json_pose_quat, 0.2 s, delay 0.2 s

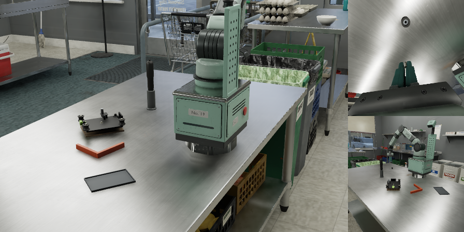R 146 -456 142, 19 29 -94, -78 62 4, 8. Camera -629 1469 713, 44 -83 -35, -88 -47 -2
{"arm": {"position": [0.146, -0.456, 0.142], "rotation": [0.150, -0.424, 0.888, 0.092], "gripper": 0.008}}

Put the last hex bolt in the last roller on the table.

{"arm": {"position": [0.081, -0.497, 0.083], "rotation": [0.195, -0.344, 0.914, 0.091], "gripper": 0.005}}
